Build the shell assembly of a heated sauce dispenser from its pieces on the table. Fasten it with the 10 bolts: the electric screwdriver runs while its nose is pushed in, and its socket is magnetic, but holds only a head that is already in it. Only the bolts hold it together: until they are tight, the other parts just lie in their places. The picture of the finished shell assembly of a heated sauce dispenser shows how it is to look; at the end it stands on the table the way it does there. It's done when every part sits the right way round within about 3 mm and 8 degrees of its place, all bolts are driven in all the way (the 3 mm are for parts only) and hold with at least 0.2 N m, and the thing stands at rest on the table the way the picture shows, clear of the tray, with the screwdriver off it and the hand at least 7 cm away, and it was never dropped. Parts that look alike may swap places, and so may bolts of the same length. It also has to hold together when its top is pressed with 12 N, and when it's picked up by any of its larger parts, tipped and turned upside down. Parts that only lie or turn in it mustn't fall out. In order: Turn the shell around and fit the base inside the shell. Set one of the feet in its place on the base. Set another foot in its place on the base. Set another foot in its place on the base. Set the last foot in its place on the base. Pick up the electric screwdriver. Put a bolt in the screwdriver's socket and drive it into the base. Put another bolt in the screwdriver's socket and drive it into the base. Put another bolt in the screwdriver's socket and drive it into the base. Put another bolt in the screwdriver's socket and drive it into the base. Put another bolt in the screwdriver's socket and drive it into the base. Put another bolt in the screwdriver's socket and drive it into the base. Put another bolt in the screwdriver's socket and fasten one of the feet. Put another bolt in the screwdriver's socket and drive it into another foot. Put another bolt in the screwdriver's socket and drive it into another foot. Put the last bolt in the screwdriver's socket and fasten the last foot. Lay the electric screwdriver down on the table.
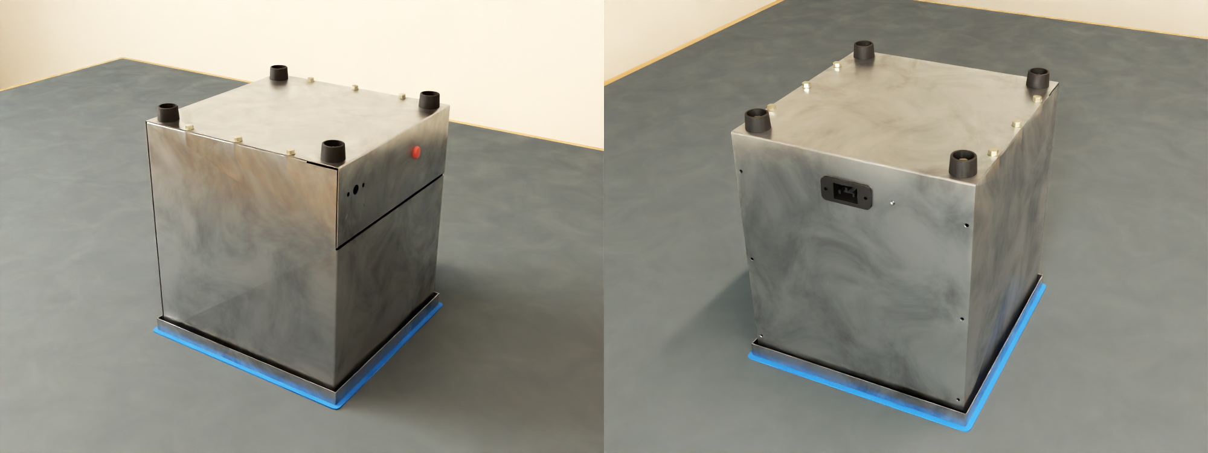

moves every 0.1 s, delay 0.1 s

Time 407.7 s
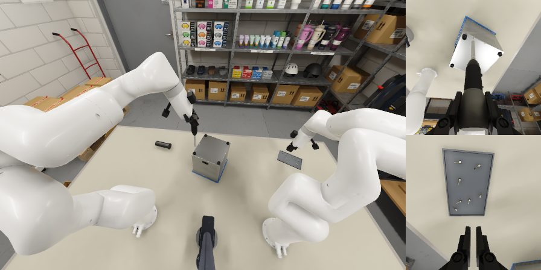C547 R642676386485599500447492416008e606567303 L489600368542591501497500600034e423564270

R526529500501521493500
R517527501501512496500
R511523500
R503515501
R502507501
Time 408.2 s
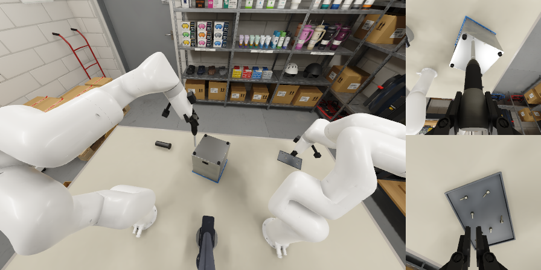C547 R654689386496600503421499438008e611571309 L489600368542591501497500600034e423564270

hold
hold
hold
hold
hold
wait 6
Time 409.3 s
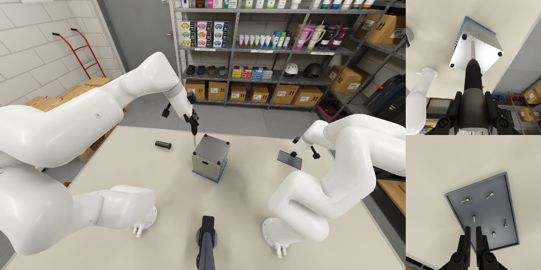C547 R654691387496600504422499438008e611572310 L489600368542591501497500600034e423564270

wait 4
R500501500 L500500500
R500503499 L500502500
R499506499500499500500 L500505500
R499508499 L500507501
R499509500500498500500 L500506501
